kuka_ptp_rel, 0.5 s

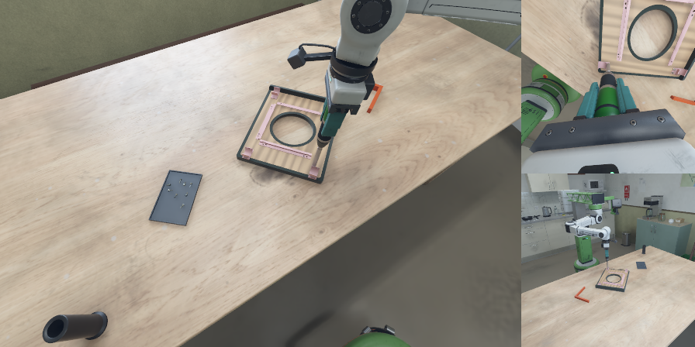R joints 75 89 -95 110 -92 85 -20, 716 -139 196, 1 1 -100, 82 -58 0, 31. Torso joints 415. Base. Head -31 59. Camera 500 160 560, 44 -27 -86, -52 -85 0

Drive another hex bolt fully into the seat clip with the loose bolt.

PTP_REL {A1 -0.02, A2 -0.56, A3 -0.73, A4 0.12, A5 -0.80, A6 -0.49, A7 0.21}
GRIP(0.4)
